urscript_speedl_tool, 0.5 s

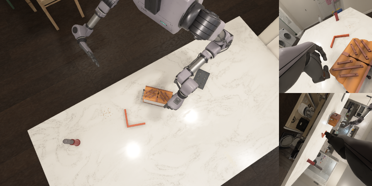R -395 1201 583, -36 29 -89, 93 12 -33, 30, tips 55 104 75, 30 143 97, 5 153 102, -20 145 97, -44 122 85. L 190 1212 294, -9 99 9, 63 -2 77, 6, tips 15 -32 108, 22 -62 109, 5 -44 74, -11 -40 66, -27 -38 59. Base. Camera 1358, 0 96 29, 100 0 0

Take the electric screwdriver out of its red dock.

speedl(in_tool([0.001, 0.001, 0.000, 0.00, 0.00, 0.00]), a=5) # right
rq_move(176) # right
set_thumb([0.000, 0.000, 0.000]) # right
set_index([0.000, 0.000, 0.000]) # right
set_middle([0.000, 0.000, 0.000]) # right
set_ring([0.000, 0.000, 0.000]) # right
set_little([0.000, 0.000, 0.000]) # right
speedl(in_tool([0.000, 0.000, 0.000, 0.00, 0.00, 0.00]), a=5) # left
rq_move(239) # left
set_thumb([0.000, 0.000, 0.000]) # left
set_index([0.000, 0.000, 0.000]) # left
set_middle([0.000, 0.000, 0.000]) # left
set_ring([0.000, 0.000, 0.000]) # left
set_little([0.000, 0.000, 0.000]) # left
set_base([0.224, -0.092, 0.557])
